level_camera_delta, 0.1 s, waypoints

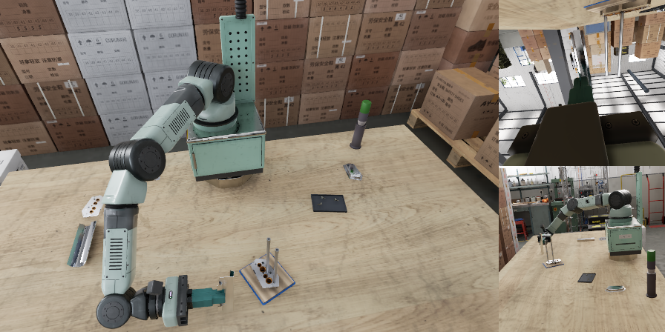R -77 682 337, 99 6 12, -12 4 99, 0. Camera 800, -1 65 76, 100 1 0

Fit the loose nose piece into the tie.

R507499497505503494500
